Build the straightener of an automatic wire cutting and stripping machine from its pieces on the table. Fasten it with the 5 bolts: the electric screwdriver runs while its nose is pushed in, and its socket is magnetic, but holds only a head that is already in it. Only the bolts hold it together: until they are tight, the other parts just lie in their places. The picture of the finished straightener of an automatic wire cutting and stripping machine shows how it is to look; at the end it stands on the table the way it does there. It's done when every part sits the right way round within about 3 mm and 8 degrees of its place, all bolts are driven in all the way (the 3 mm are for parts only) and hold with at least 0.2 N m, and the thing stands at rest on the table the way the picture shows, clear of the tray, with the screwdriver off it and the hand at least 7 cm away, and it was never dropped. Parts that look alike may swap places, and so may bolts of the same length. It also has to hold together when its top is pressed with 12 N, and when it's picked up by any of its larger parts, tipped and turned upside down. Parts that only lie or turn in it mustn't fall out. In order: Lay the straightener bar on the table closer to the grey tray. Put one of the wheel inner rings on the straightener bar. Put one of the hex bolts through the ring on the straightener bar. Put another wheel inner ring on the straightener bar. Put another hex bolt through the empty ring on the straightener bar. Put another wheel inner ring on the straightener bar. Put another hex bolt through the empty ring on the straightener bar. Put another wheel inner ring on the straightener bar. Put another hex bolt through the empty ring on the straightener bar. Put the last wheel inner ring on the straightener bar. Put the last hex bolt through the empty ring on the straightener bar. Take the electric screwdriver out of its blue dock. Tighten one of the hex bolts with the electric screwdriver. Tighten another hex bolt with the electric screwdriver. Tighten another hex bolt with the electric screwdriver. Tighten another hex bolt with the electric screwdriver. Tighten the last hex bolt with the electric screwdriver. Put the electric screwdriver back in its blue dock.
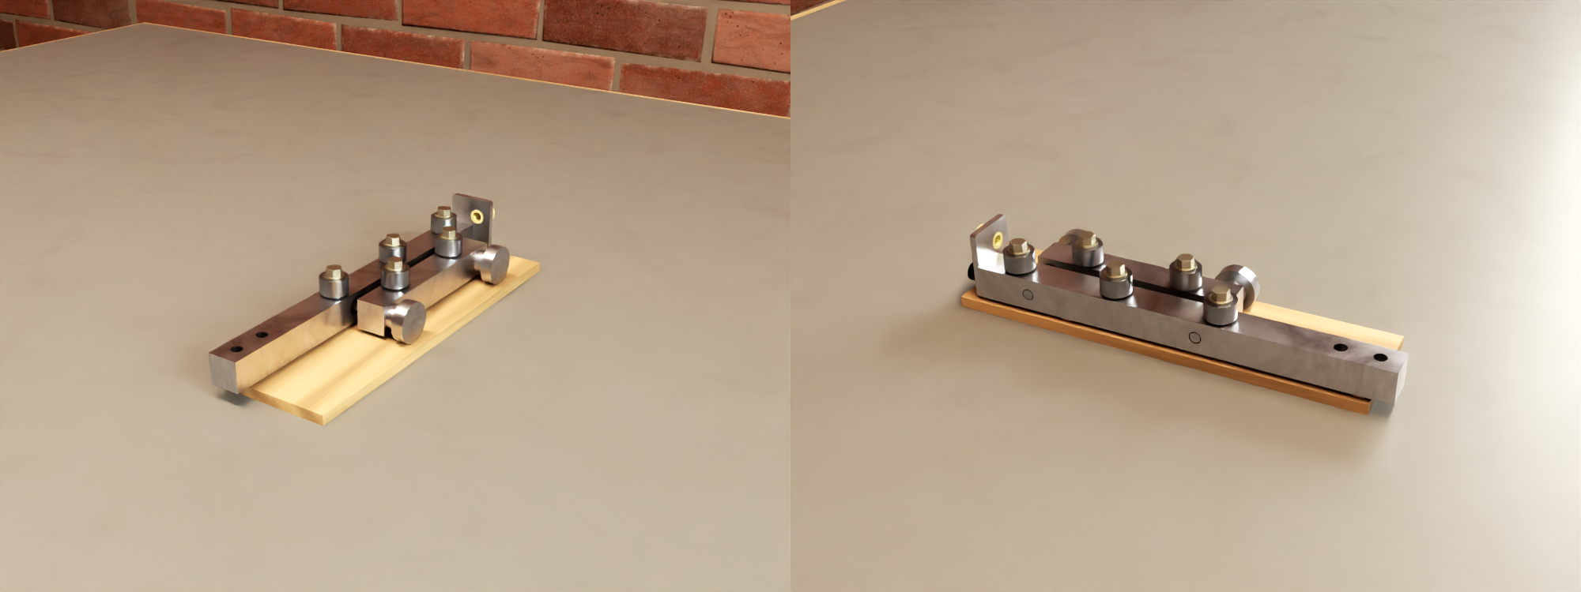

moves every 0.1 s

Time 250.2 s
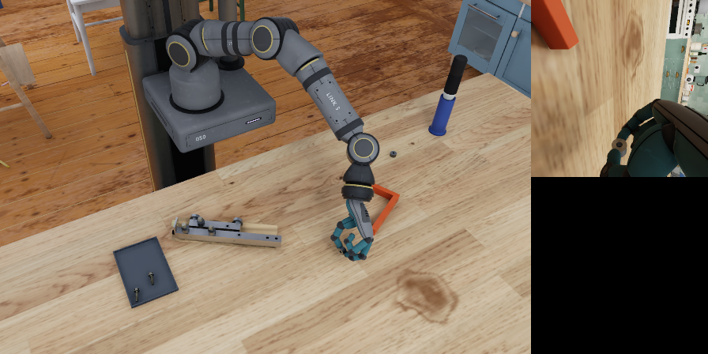C544 R538702401441574468558510419005t515527590i515552591m505538554e504631492

R500519485490501499500
R499513493495500500500
Ri500497500
R499503500
hold
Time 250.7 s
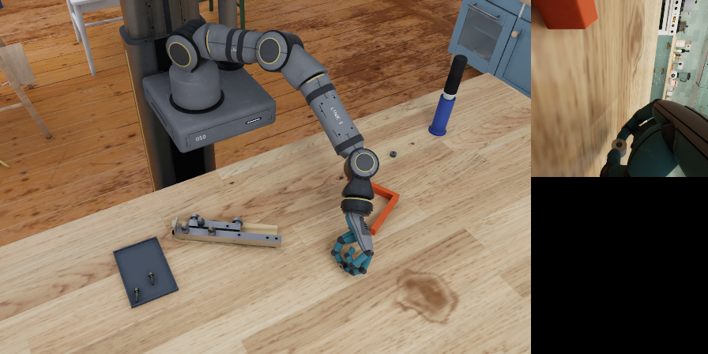C544 R539707396441570460556499417005t515527590i515552591m505538554e507638492

Rt501504499
hold
Ri501496498
R499501499
R499503499
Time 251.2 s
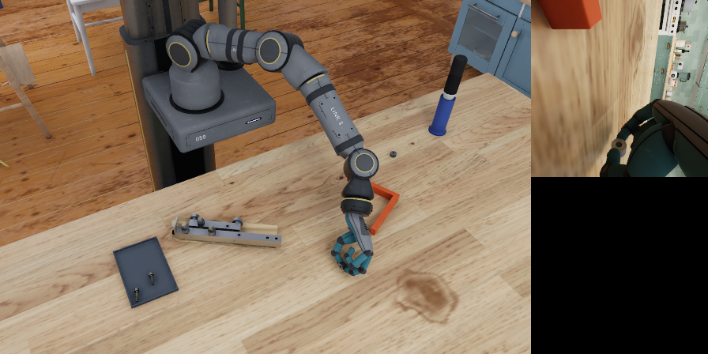C544 R538708396441570460556499417005t515527590i515552592m505538554e507638492

R499504499
R499504500
R499503500
R500503500
R500503500
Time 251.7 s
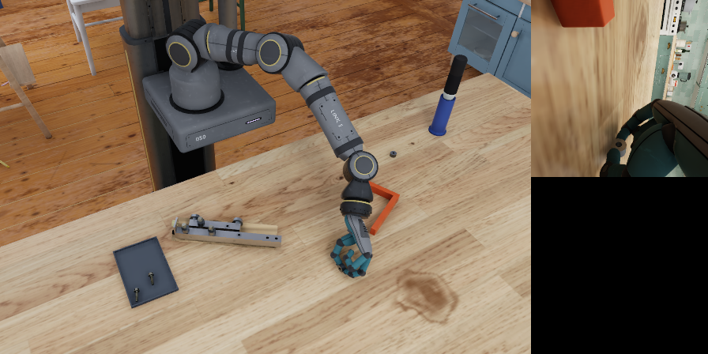C544 R538709396441570460556499417005t515527590i515552592m505538554e507639492

R500503500
R499499500
Rt500504499
hold
hold
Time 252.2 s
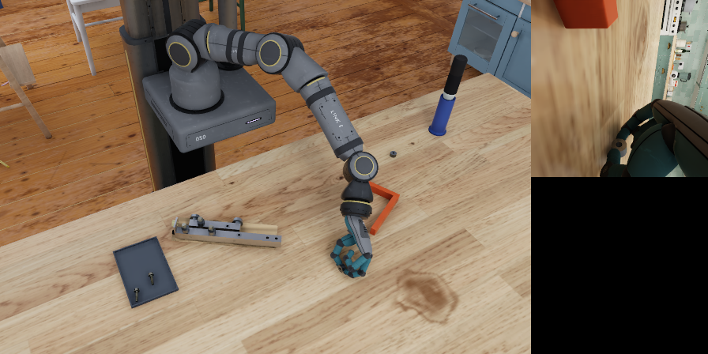C544 R538709396441570460556499417005t515527590i515552591m505538554e507639492

hold
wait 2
Rt500502499i500498499
Rt500499500i500501500
hold
hold
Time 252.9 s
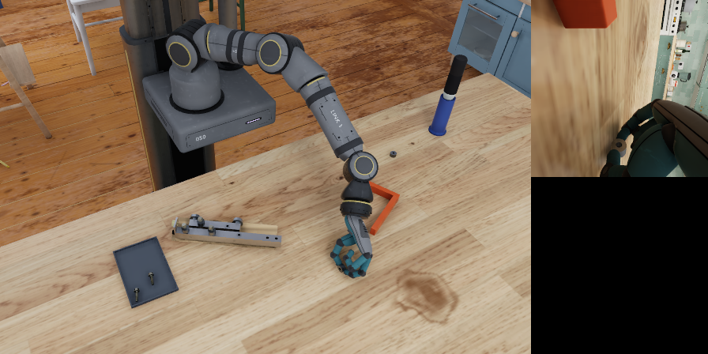C544 R538709396441570460556499417007t514526591i515553592m505538554e507639492

hold
Rt500498500i500502500
Rt500496500i500503500
Ri500503500
Rt500498500m500499502
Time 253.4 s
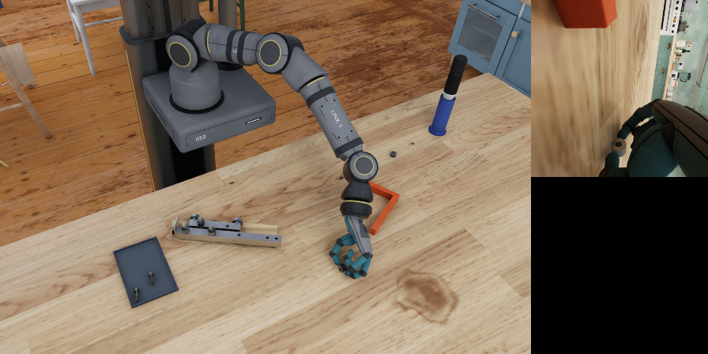C544 R538709396441570460556499417012t514523590i515556592m505538554e507639492

Ri499501500m500499505
Rt500497500i499503500m500500505
Rm500500505
Rm500500504
hold
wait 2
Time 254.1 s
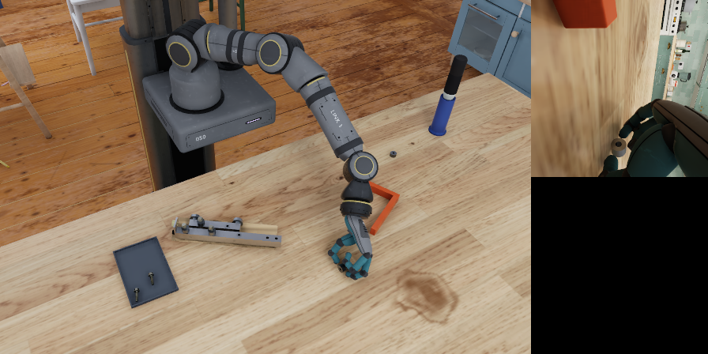C544 R538709396441570460556499417016t514520590i514559592m505537562e507639492

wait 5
R499500499501500499500
R499499499503500496500
R499499499506500491500
R498498499511500484500
R498498499514500479500
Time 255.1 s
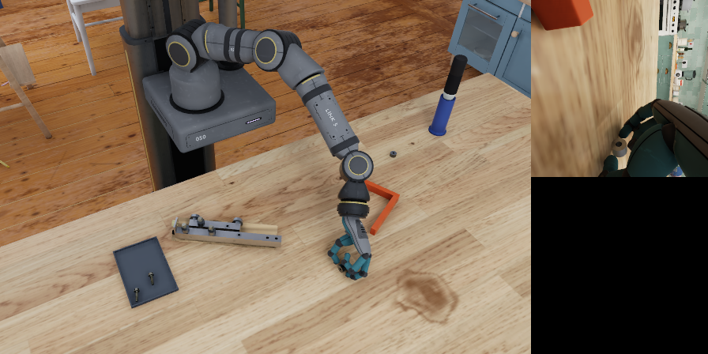C544 R538710396449579466556500417016t514520590i514559592m505537562e505636491

R498497499517500475500
R498497499517500474500
R498497498516500476500
R498497498514500478500
R499498499512500481500
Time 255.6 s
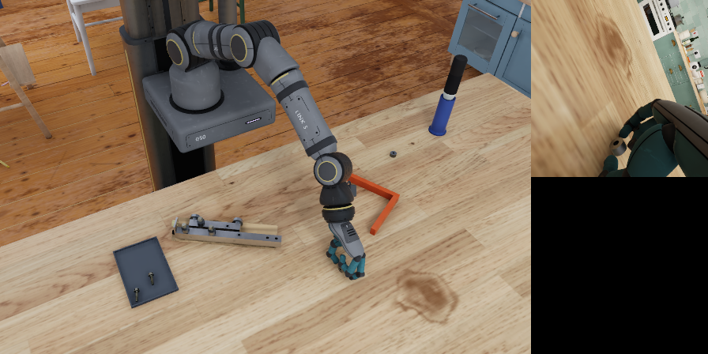C544 R539710396478596485556500417016t514520590i514559592m505537562e493627481

R499498499511500484500
R499499499510500486500
R499499499509500487500
R498499499508500487500
R498499499508500487500
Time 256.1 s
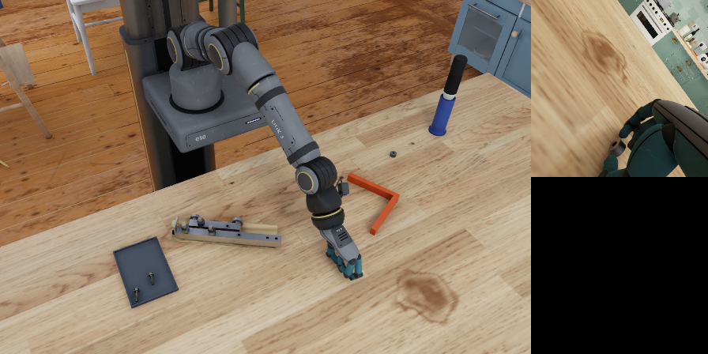C544 R539710396497600498556500417016t514520590i514559592m505537562e482626474

R498499499508500487500
R499499499509500487500
R499500500510499486500
R499500499510499485500
R498500499512500482500
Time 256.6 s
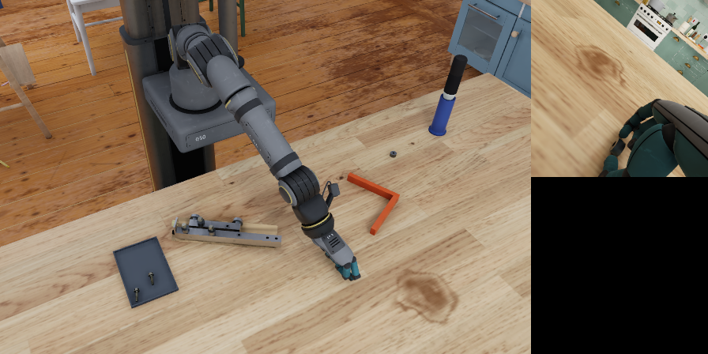C544 R540710397516598511556500417016t514520590i514559592m505537562e472629468

R499500499514500479500
R498500499516500476500
R498500498518500473500
R498500498518500473500
R498500498516500475500
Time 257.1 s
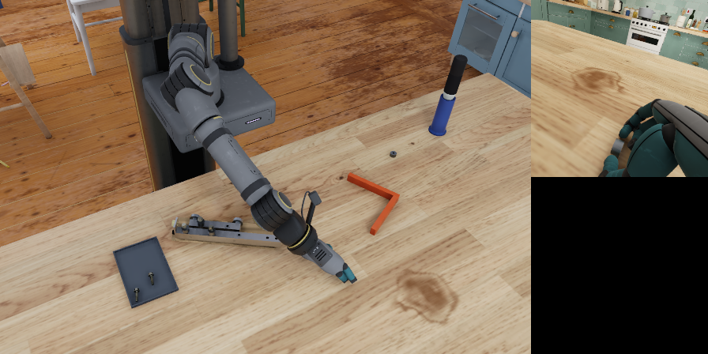C544 R541709397547582532556501417016t514520590i514559592m505537562e458643462

R498500499512500481500
R498500499508500487500
hold
R499500500502500496500
hold
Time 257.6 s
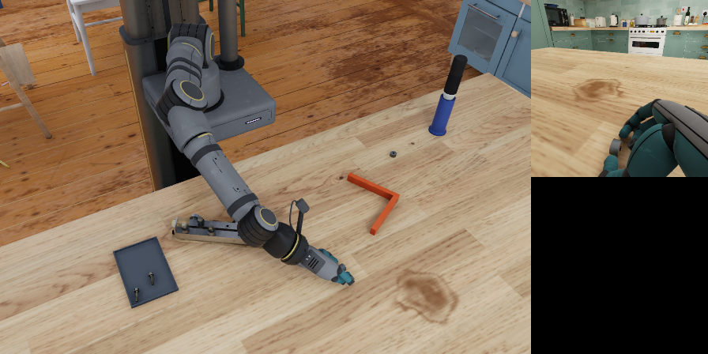C544 R540709397558571539556500417016t514520590i514559592m505537562e455652461

hold
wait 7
R500500500
R501501500500500501500
hold
R501502500500501501500
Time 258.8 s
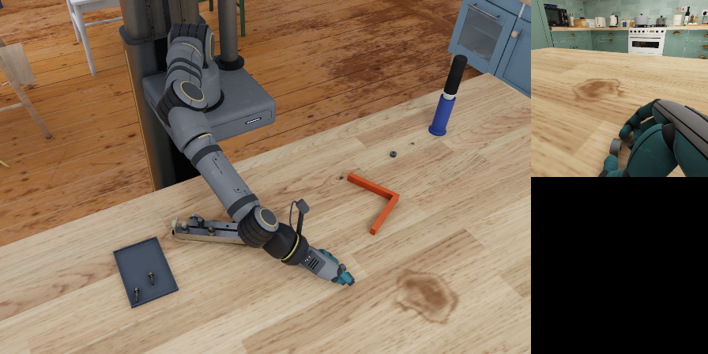C544 R541709397558571539556500417016t514520590i514559592m505537562e455652461

R500503500
R500504500
R500504500
R500500500
R500499500
Rt499500500
hold
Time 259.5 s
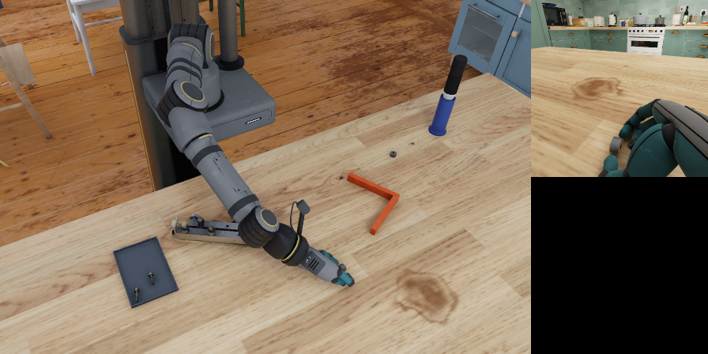C544 R541710397558571539555500417015t514520590i514559591m505537562e455652461

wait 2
Ri500499500
Rt500502500
R500500500t500503499i500497499m500500499
Rt501504499i501496499m500500497
hold
Rt500503499i500497499m500500497
Rm500500497
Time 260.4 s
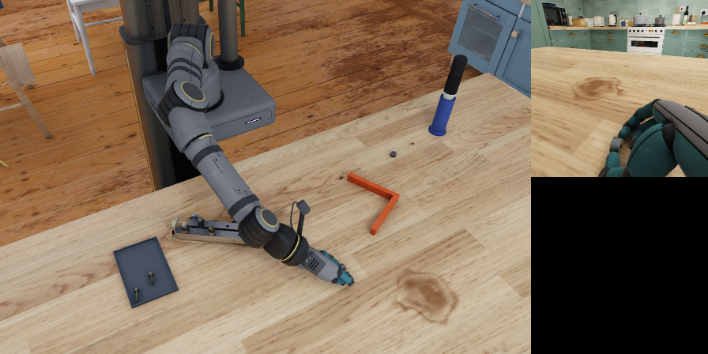C544 R541710397558571539555500417009t514524589i515555591m505537559e455652461

Rt500502500i500498500
Rt500502500m500500497
Ri500498500
Rt500502500i500498500
Rt500502500i500497500m500501498
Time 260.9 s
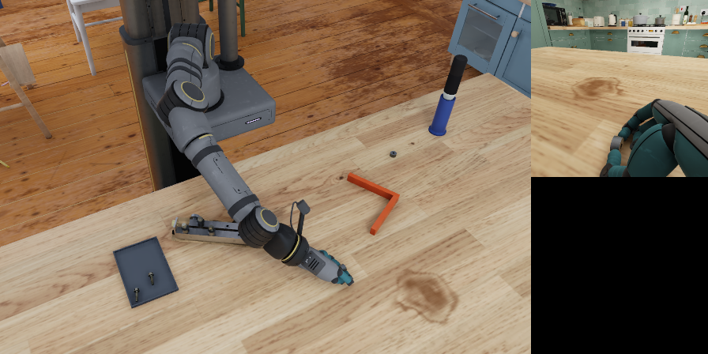C544 R541710397558571539555500417006t514526589i515553591m505537556e455652461

hold
Rt501503499
Ri501497499
hold
hold
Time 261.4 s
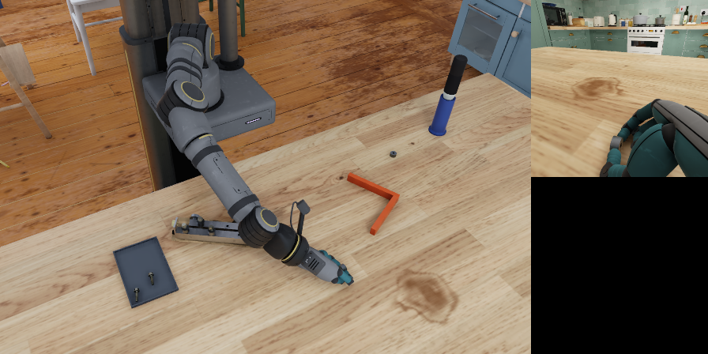C544 R541710397558571539555500417006t515527589i515552591m505538554e455652461

Rt500503500
hold
R499498500
R498493500500500501500t500504499i500496499
R496486501499500503500
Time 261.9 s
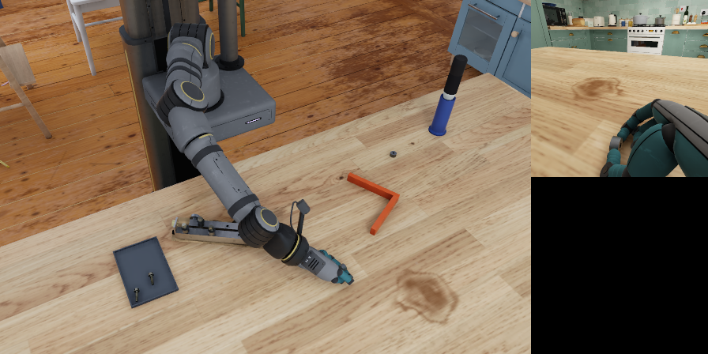C544 R541710397558571539555500417005t515527590i515552591m505538554e455652461

R489480505497502509500
R480478510494503516500
R468479514491505523500
R460482517489506528500
R456485518489507530500
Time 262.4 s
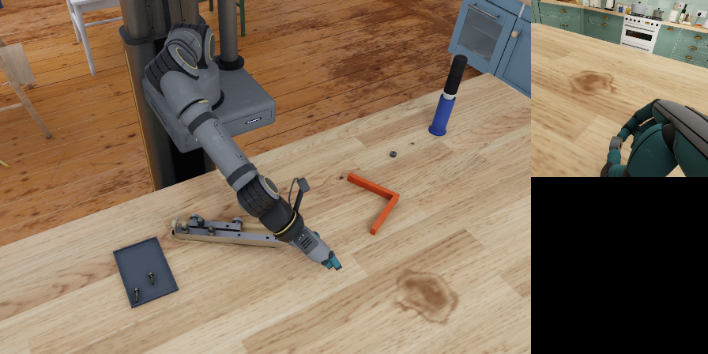C544 R532703400542586530551504414005t514527590i515552592m505538554e451631465

R456487518489507530500
R458488516489507529500
R462489515490506527500i501496498
R466490513491506524500
R469492512492505522500
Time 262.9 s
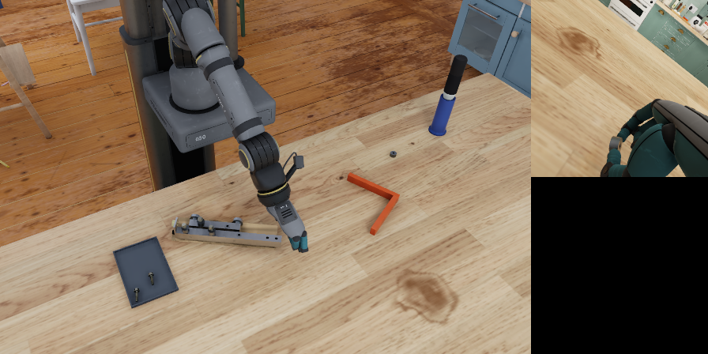C544 R514699407508599513540509409005t514527590i515552592m505538554e462608480

R472493511492505521500
R473495511492504521500
R473495512492504521500
R471496512492505522500
R469496513491505523500
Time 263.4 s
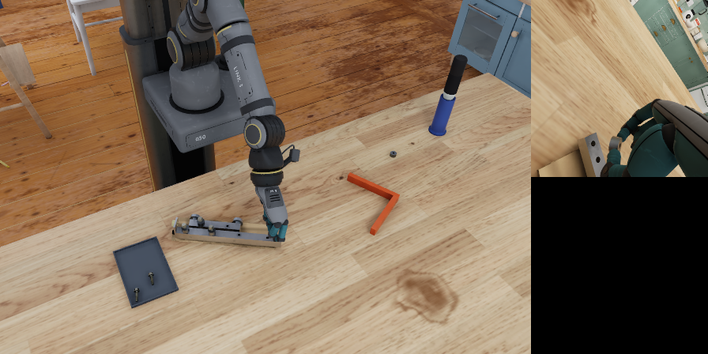C544 R501697411481598502531509405005t514527590i515552592m505538554e473601492

R467497513491506525500
R463499515489506528500
R460500517488507530500
R460503517488507531500e537513523
R464506514489506529500
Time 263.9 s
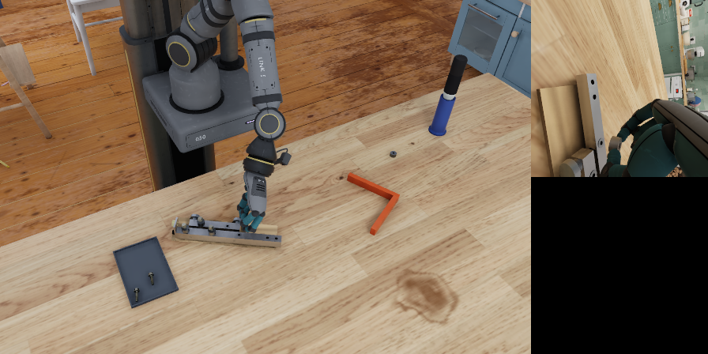C544 R485697417447584493520504402005t514527590i515552592m505538554e487602503

R473510509491504522500
R484513505494502514500
R492511503497501507500
R497507501
hold
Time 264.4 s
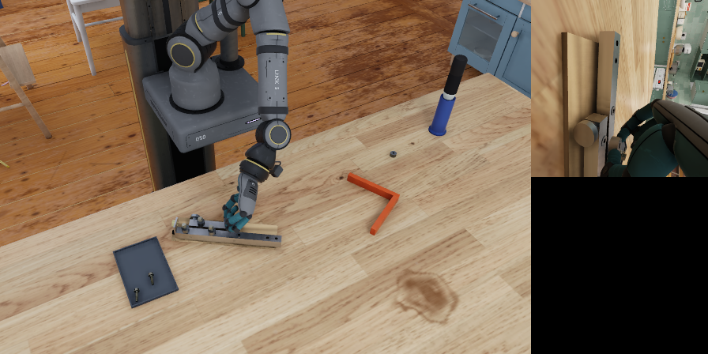C544 R477700420430571489516500401005t514527590i515552591m505538554e496608505

hold
hold
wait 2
Ri500497498
hold
hold
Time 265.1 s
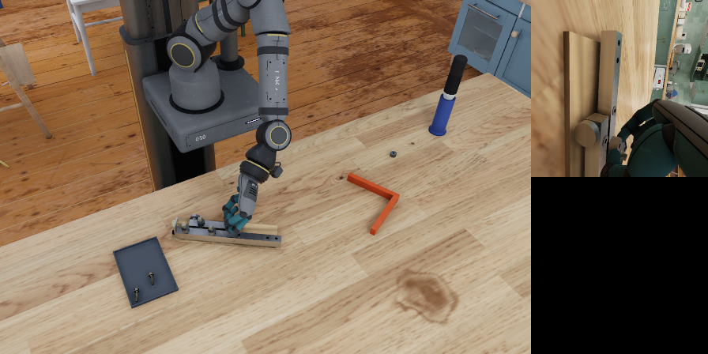C544 R477701420430571489516500401005t514527590i515552591m505538554e496609505

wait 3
R499501499
R499502499
R499503498
R499503499t501504498
R499503499
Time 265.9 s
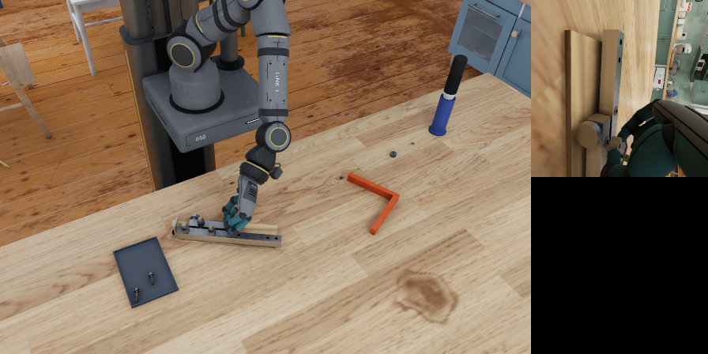C544 R477701419430571489516500401005t514527590i515552591m505538554e496609505

R499503499
R499503499
R500503500
R500503500
R500503500t500503499i500497499
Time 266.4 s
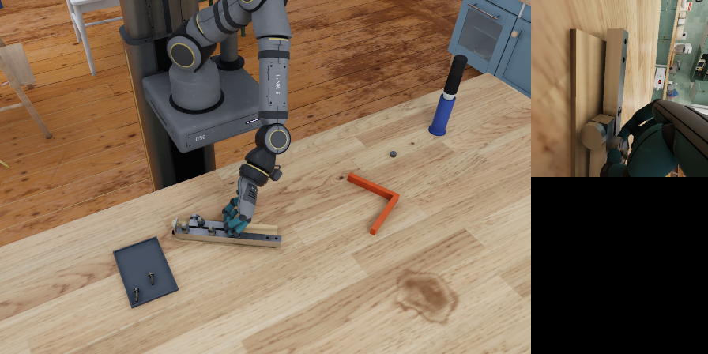C544 R477703419430571489516500401005t515527590i515552591m505538554e497610505

Rt500501500i500499500
R500500500t500499500i500501500
hold
hold
R499499499
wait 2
Rt500499500i500501500
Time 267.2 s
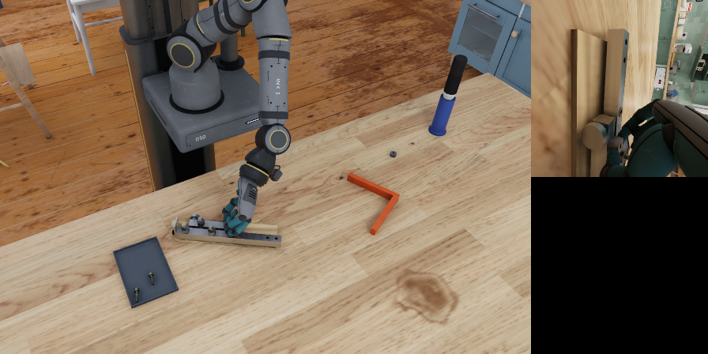C544 R477703419430571489516500401007t515526590i515553591m505538554e497610505

Rt500498500
hold
Rt500498500i500502500
Rt500498500m500499504
Rm500499506
Ri500501500m500499506
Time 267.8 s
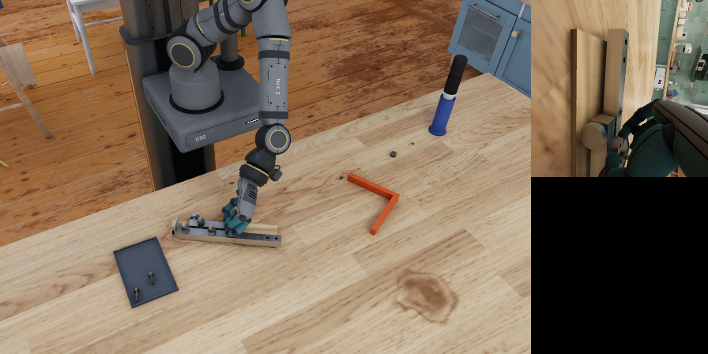C544 R477703419430571489516500401011t515523590i515556591m505537557e497610505

Rm500500505
hold
hold
Rm500500501
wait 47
R500494499
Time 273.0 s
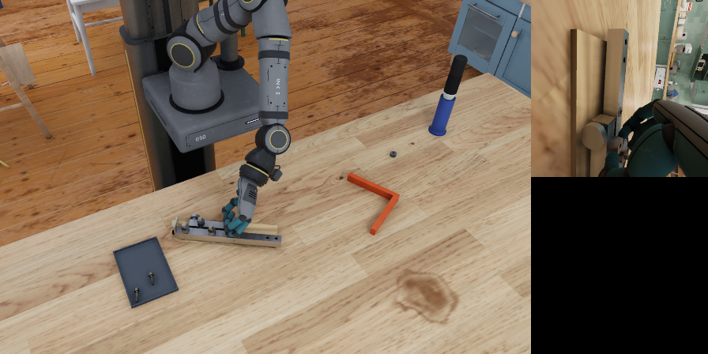C544 R477703419430571489516500401011t515523590i515556591m505536562e497610505

R499486499500501499500
R494481495497507496500
R486481490494513491500t500501500i500499500
R479485485492520486500t500502500i500498500
R474490481490525483500t500503499i500497499m500500497
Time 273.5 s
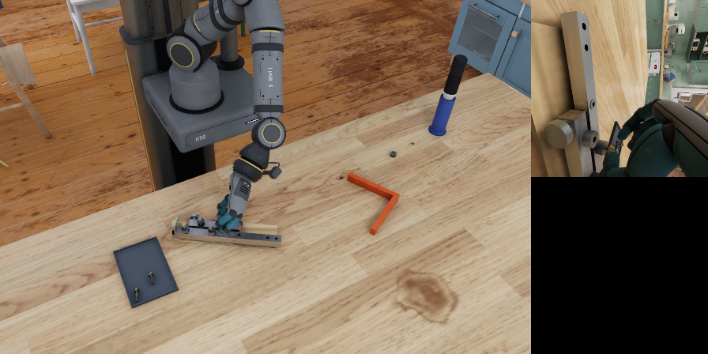C544 R474697417435576493504494400010t515523590i515556591m505536562e493607504

R471495479489527481500t500503499i500497499
R470499479488528481500
R469501479488528481500t500502500i500498500m500500497
R469502479488528480500
R469503479489528480500t500502500i500498500m500500497
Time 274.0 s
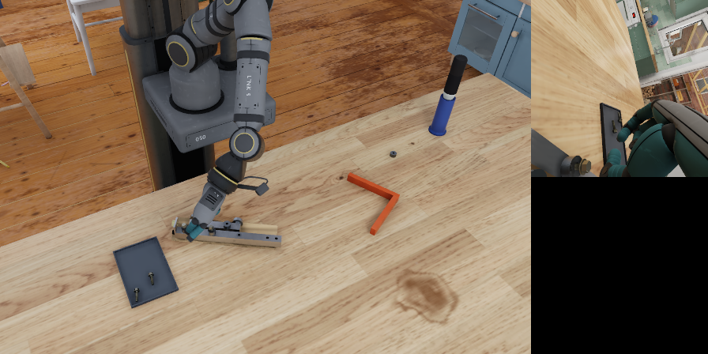C544 R461697408460591501459483411005t515527589i515552591m505537557e489608496

R469504479489528480500t500499501i500501501m500500505
R469505479488528481500m500500505
R469506480488528481500t500499501
R469507480488528481500
R470509481488528480500
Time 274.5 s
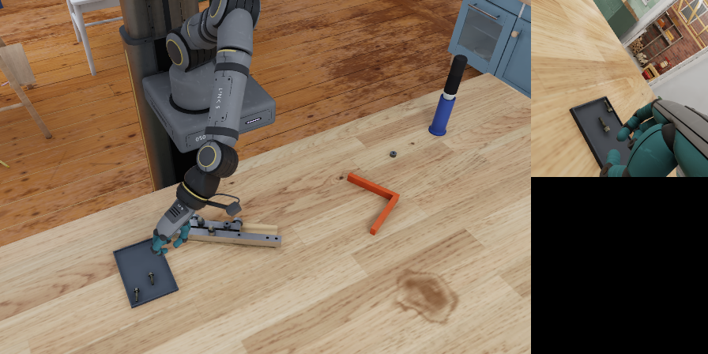C544 R449699400486599497423487437006t515526590i515553592m505536562e483611486

R471511482489527481500
R474513484490525483500
R480514487492519487500
R486515491494513491500
R492512495496507494500
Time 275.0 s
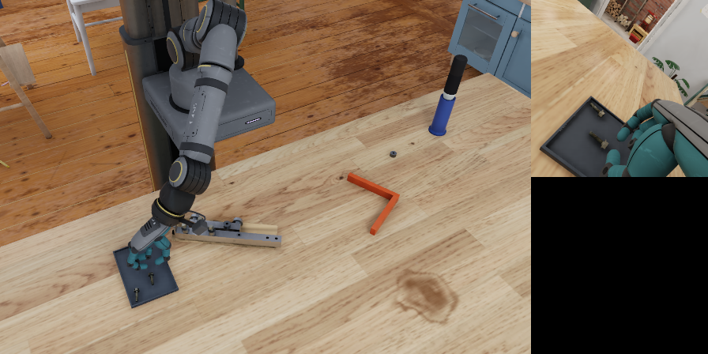C544 R441705394504599486407499463006t515526590i515553592m505537562e476616478

hold
hold
R500500500500500500500
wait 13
R500500497500501500500
R501500495
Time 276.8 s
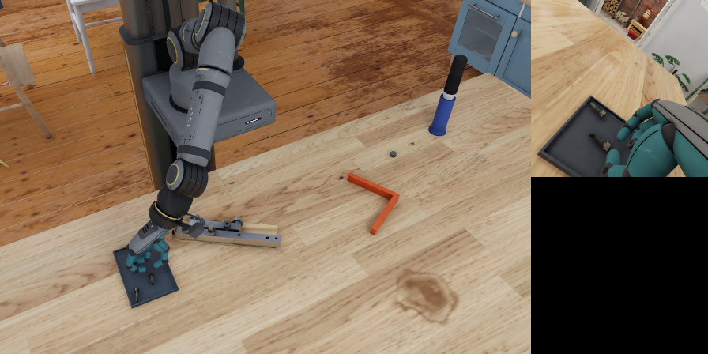C544 R441706393505599485406500465006t515526590i515553592m505537562e476617477

R501501494
R501501494500501500500
R501502494
R501503494500502500500
R501505495
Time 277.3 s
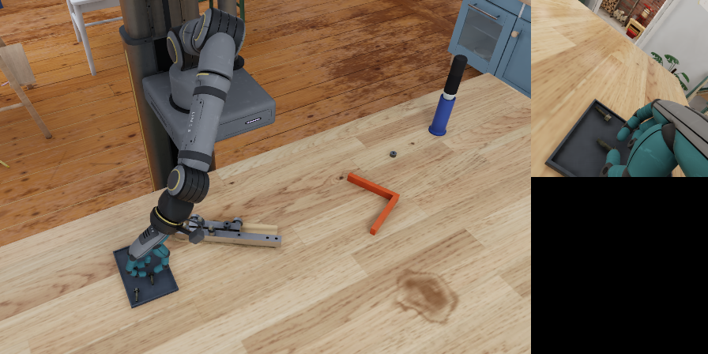C544 R441707391505599485406500466006t515526590i515553592m505537562e476619475

R500506497
R500506498500501500500
R500506499
R500505499
R500505499
